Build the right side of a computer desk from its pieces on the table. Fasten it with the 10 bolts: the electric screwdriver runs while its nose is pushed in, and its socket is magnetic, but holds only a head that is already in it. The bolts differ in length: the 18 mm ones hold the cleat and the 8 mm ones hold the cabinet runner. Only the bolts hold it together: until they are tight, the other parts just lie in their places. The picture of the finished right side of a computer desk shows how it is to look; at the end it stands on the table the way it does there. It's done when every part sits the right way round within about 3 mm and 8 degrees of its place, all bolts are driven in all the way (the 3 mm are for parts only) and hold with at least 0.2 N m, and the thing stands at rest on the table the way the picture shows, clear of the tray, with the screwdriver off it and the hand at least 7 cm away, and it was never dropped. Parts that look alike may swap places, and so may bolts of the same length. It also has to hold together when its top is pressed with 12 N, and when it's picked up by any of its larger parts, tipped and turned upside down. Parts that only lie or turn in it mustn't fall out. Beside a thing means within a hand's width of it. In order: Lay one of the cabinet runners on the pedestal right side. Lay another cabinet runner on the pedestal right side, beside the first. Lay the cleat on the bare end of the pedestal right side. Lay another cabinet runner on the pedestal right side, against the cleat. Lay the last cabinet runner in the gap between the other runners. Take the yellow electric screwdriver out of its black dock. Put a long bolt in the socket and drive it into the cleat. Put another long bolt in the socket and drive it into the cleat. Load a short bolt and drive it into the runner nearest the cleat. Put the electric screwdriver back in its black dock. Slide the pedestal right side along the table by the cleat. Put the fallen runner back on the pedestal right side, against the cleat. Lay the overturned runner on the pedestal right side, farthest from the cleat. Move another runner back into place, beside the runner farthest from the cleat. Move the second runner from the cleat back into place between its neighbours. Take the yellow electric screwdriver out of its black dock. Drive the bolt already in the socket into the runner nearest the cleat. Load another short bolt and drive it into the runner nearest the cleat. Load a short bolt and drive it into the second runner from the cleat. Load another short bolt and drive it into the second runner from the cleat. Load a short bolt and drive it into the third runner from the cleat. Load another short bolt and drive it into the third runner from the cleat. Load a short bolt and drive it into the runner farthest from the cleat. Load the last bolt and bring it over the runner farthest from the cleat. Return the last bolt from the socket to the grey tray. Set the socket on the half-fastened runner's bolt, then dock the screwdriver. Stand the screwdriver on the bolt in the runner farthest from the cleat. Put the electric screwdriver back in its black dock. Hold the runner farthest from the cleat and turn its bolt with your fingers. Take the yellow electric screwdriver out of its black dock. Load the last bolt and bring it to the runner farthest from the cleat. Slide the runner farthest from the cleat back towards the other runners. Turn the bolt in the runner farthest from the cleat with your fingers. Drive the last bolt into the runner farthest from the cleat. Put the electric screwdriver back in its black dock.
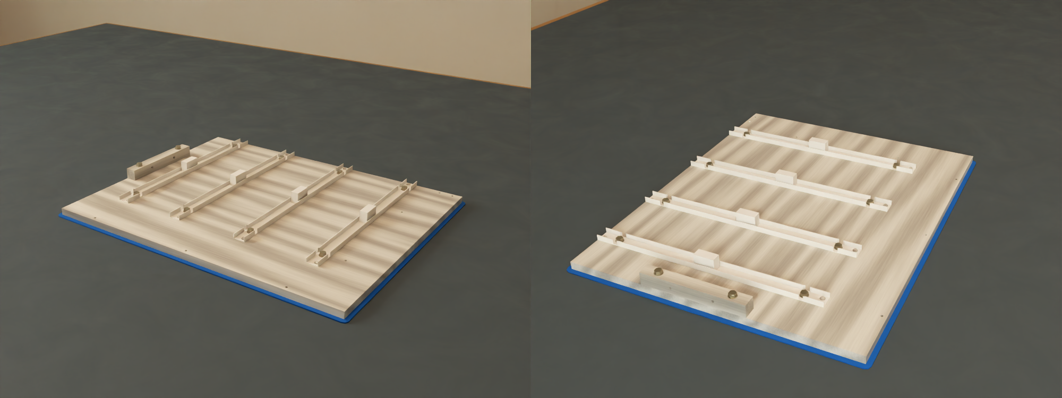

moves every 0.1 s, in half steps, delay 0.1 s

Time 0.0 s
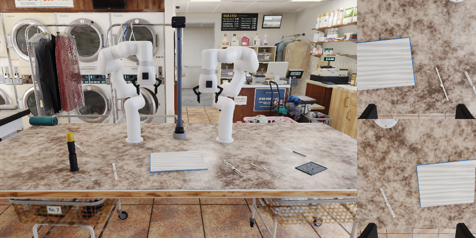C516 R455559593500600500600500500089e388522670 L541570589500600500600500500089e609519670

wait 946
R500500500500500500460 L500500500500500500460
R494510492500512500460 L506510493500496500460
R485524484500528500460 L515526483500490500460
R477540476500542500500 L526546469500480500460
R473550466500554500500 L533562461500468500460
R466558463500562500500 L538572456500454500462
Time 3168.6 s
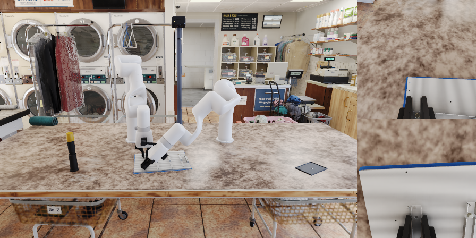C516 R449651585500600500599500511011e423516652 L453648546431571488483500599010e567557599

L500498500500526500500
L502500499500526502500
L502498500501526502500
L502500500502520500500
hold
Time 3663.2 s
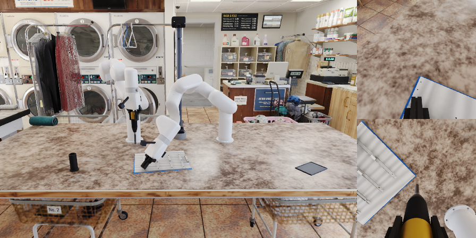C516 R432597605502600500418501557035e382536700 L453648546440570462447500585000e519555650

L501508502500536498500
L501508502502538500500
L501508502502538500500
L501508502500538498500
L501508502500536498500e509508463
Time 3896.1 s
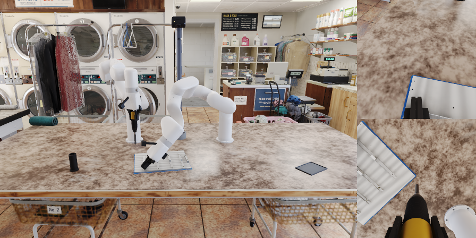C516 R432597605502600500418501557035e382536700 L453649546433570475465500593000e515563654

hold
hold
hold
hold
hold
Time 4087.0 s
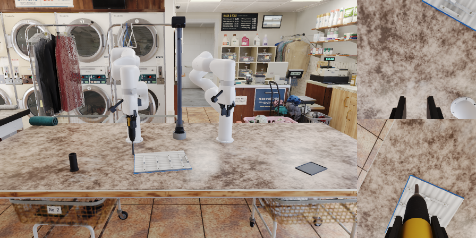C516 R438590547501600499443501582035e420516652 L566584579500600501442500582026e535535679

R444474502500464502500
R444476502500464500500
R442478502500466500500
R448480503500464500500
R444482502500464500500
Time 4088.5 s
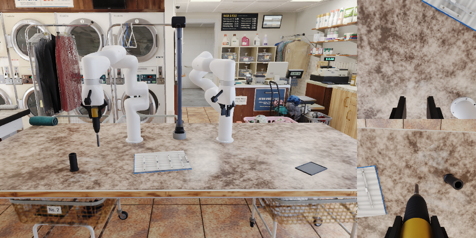C516 R392579550501600500400501494035e415516654 L566584579500600501443500582026e535535679

R460500502500474502500
R452500502500470500500
R446502503500468500500
R446504503500464500500
R444506502500464500500
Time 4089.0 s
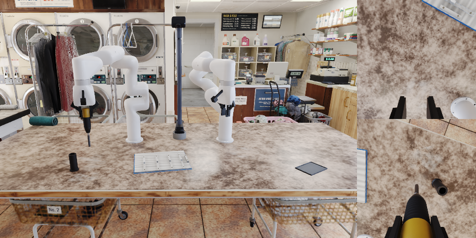C516 R380580550500600500406500466035e415516651 L566584579500600500443500582026e535535679

R442506502500464500500
R444510502500464500500e509506471
R446512503500464502500
R446514503500464502500
R446516503500468500500
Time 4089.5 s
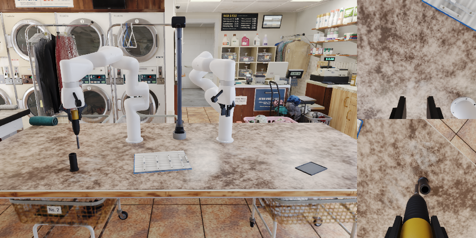C516 R364583551500600500423500436035e416517645 L566584579500600500443500582026e535535679

R456512501500474500500
R471508501500480500500
R487502501500490500500
hold
hold
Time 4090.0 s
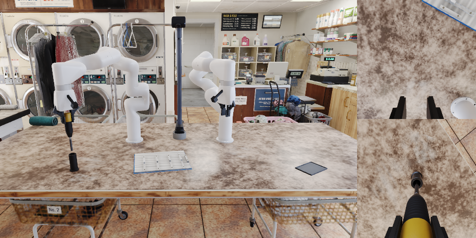C516 R356586551500600500436500423035e416519639 L566584579500600500443500582026e535535679

R500498500
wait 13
R500500500
R500514500
R500534500
R502556500
R500568500
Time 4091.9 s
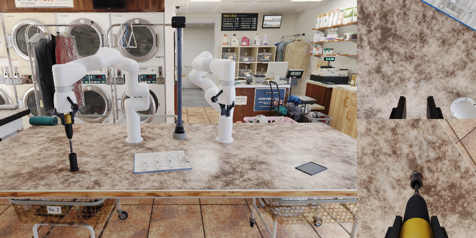C516 R356589551500600501436501423035e416519639 L566584579500600501443500582026e535535679

R500572502
R500568502
R502556500500498502500
R502540500
R500526500
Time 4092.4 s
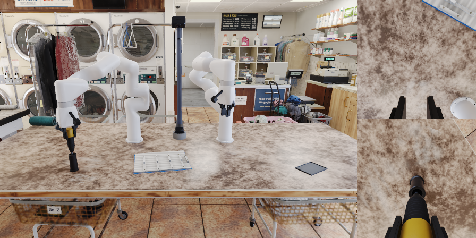C516 R356608552500600501437501423035e417521635 L566584579500600500443500582026e535535679

R500518500
hold
R498502501
hold
hold
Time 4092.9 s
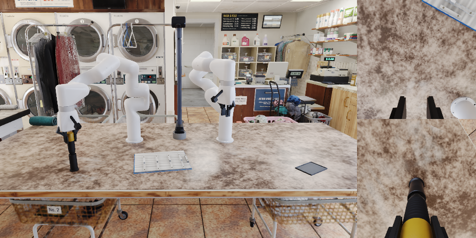C516 R356613551500600500437500423035e417521634 L566584579500600501442500582026e535535679

hold
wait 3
R498500501502500500525
hold
hold
hold
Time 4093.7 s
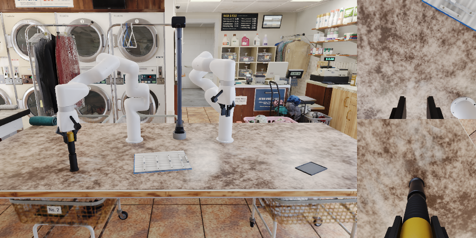C516 R356613551500600500437500423039e417521633 L566584579500600501443500582026e535535679

hold
hold
hold
hold
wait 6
R500490500
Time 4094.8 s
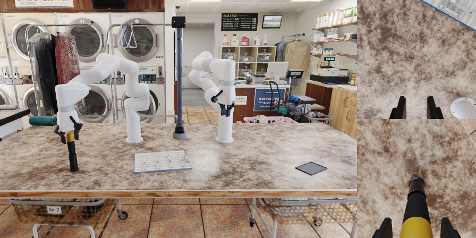C516 R356613551500600501437500423060e417521633 L566584579500600501443500582026e535535679

R500472500
R500446498
R500422498e501492521
R502412500
R502416500
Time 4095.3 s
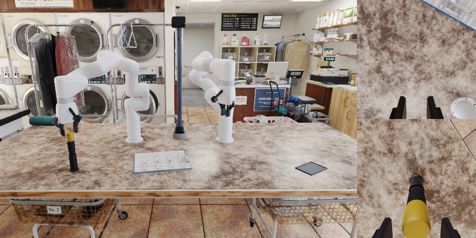C516 R356599551499600500437500422060e417520637 L566584579500600501443500582026e535535679

R500436502
R500454500
R500472500
R500488500
hold
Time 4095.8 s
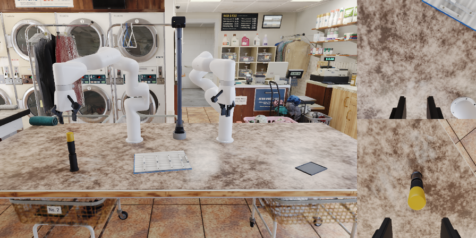C516 R356586551500600500437500422060e416519640 L566584579500600501443500582026e535535679

hold
hold
hold
hold
hold
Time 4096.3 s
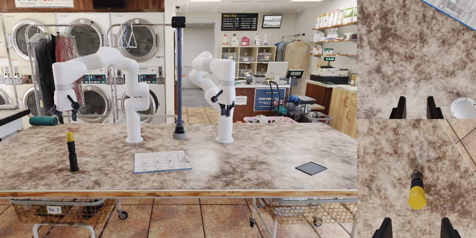C516 R356586552500600501437500422060e416519639 L566584579500600501443500582026e535535679

hold
hold
hold
hold
hold
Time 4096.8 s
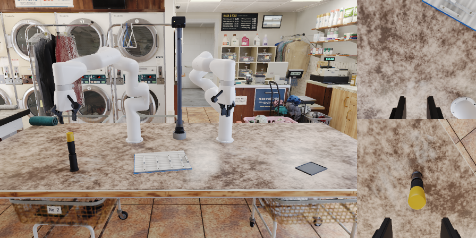C516 R356586551500600501437500422060e416519639 L566584579500600501443500582026e535535679

done
